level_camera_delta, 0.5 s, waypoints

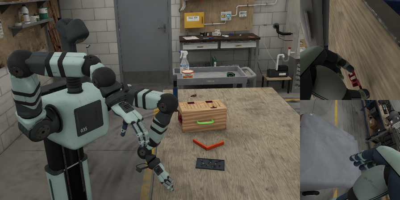R -68 419 817, 0 100 0, 77 0 -64, 81, tips 13 -10 103, 18 89 104, 3 89 105, -11 90 102. L 54 874 1193, 58 80 14, -24 1 97, 24, tips 13 -14 104, 12 -63 105, 5 -37 58, -9 -34 52. Base. Camera 892, -2 34 94, 100 5 0

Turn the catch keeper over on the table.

R500500499500500500500t500500500 L500500500506500480485t500496500i500503500m500500500r500500501 B500500500
